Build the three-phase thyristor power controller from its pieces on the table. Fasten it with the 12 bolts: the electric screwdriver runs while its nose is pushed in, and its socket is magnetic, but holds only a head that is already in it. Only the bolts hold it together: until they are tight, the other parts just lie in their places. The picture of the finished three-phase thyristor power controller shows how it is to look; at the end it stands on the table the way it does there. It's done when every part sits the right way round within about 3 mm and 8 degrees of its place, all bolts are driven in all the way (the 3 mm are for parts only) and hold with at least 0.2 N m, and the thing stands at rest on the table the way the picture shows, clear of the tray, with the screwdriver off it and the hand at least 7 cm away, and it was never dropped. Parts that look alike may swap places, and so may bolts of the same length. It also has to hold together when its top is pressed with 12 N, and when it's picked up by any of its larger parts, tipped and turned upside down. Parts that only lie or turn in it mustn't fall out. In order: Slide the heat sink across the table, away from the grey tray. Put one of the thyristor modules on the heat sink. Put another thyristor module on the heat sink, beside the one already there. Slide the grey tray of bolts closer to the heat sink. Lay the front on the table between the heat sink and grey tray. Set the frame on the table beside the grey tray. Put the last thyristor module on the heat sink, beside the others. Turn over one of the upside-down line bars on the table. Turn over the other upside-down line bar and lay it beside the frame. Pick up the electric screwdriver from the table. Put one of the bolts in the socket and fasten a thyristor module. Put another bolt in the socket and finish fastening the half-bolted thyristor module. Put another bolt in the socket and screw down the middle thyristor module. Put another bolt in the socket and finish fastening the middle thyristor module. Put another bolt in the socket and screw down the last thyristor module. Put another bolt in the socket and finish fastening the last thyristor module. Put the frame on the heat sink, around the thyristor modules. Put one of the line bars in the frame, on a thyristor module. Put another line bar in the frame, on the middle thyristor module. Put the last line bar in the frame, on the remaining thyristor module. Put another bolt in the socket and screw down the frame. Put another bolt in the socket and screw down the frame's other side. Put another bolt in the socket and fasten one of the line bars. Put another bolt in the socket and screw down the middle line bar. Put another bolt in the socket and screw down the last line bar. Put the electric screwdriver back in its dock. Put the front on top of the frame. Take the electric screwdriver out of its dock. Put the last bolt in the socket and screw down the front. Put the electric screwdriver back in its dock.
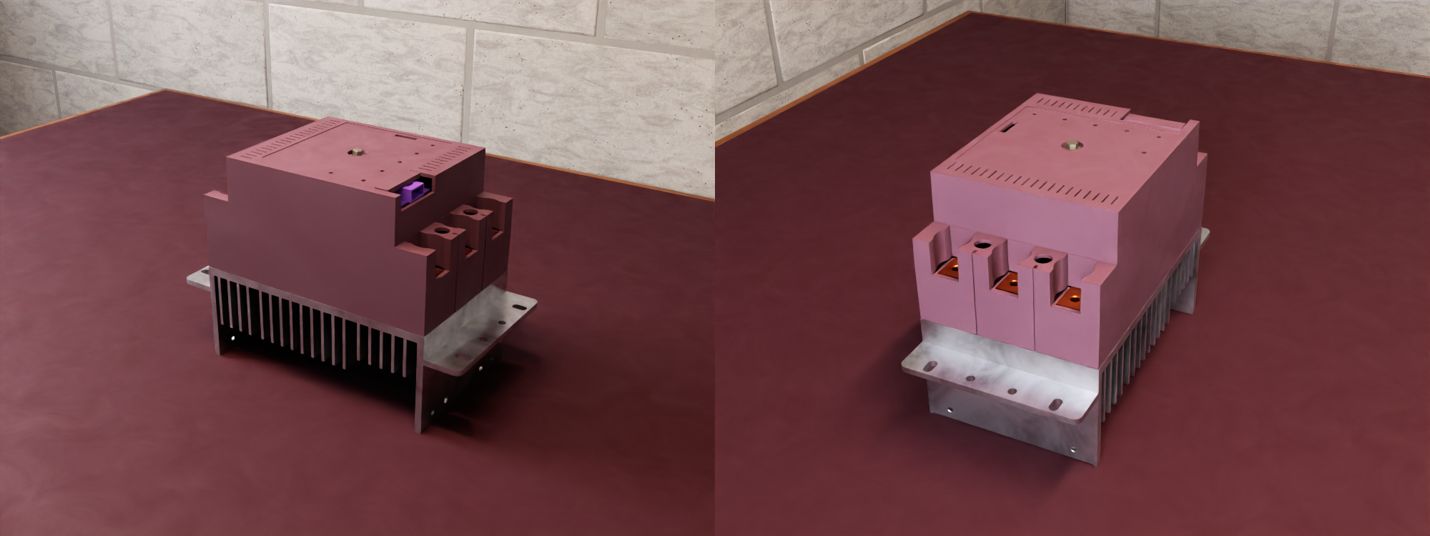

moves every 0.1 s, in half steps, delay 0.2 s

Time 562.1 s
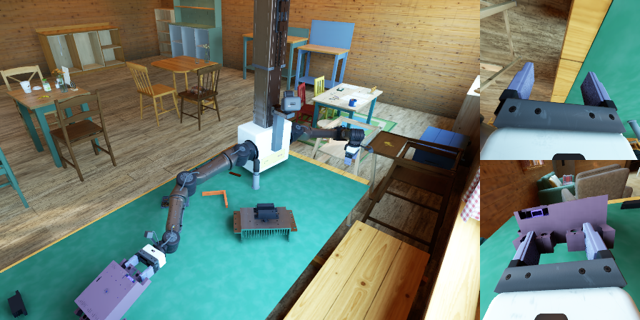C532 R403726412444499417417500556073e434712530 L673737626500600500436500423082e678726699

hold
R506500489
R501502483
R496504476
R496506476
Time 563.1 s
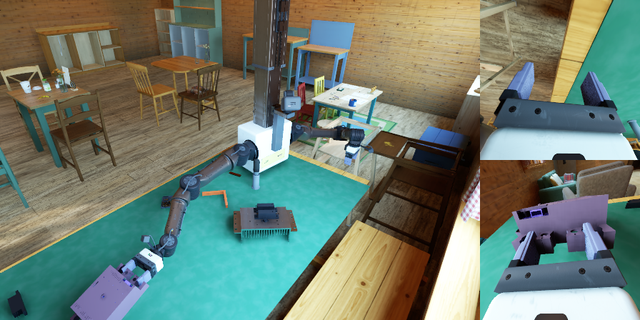C532 R401727408445500416416501555072e438714526 L673737626501600500436500423082e678726699

R498512477503494497500
R504510485
R506510489503494497500
R506510492
R505508494503492497500
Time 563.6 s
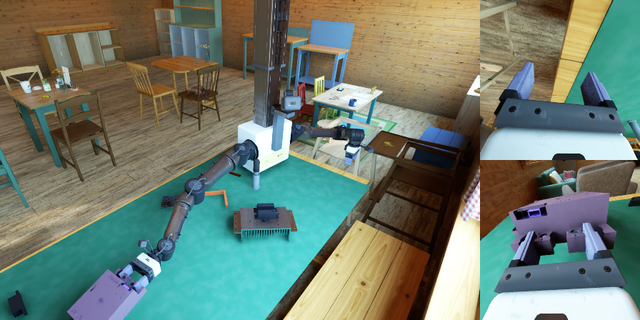C532 R399730405445501417417501555072e445716521 L673737626501600500436500423082e678725699

hold
hold
hold
hold
hold
hold
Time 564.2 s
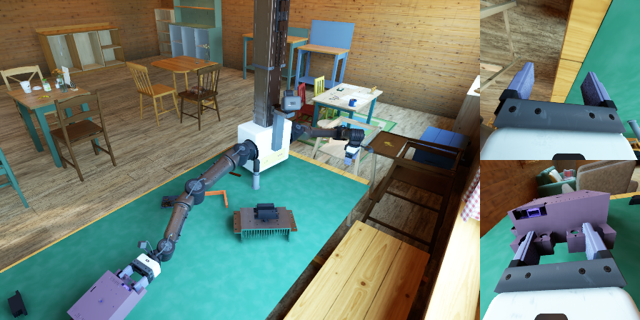C532 R399731405445502416416501555072e445717521 L673737626500600500436500423082e678725699

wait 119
R506500499500496500500
R505498504499498504500
R505496504502498507500
R506494502505500509500
R510492498510500513500
R512488495510500516500
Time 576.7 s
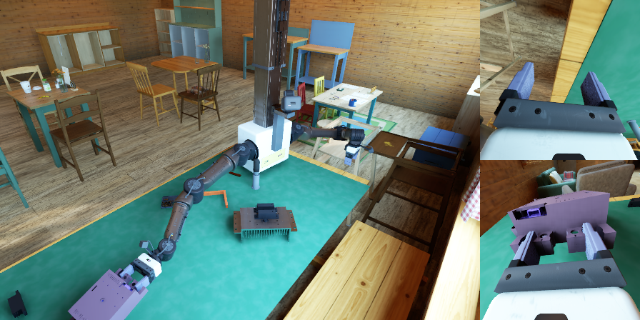C532 R400731405445501416416498555072e443716522 L673737625501600500436500423082e678725699

R514486493512500517500
R514488493511500515500
R512488495511500515500
R512488495511500515500
R512490495511500515500
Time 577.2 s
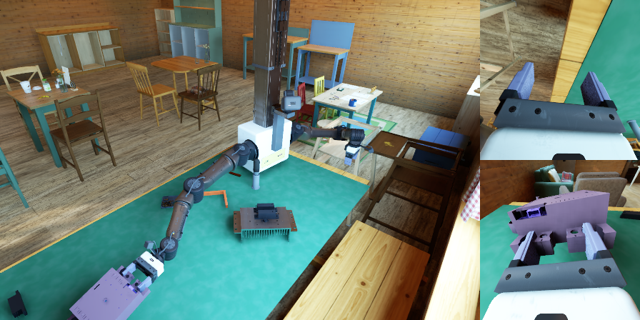C532 R403728404445502417418481554072e443715522 L673737625501600500436500423082e678725699

R514492496508502512500
R517492496505504509500
R519494495503506505500
R519496495500508503500
R519498495499510502500
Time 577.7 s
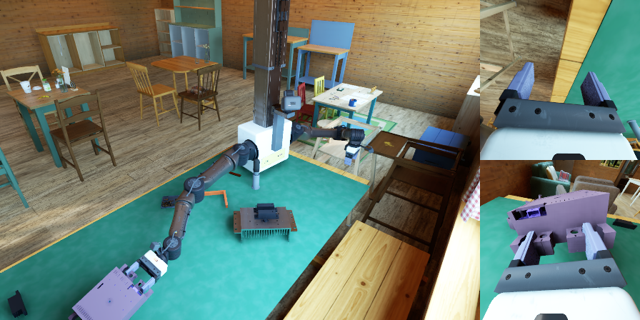C532 R406726403443503418421469553071e444714521 L673737625501600500436500423082e678725699

R519500495499510502500
R521500497500510500500
R519500495500508500500
R519500495500508500500
R519500495499510502500
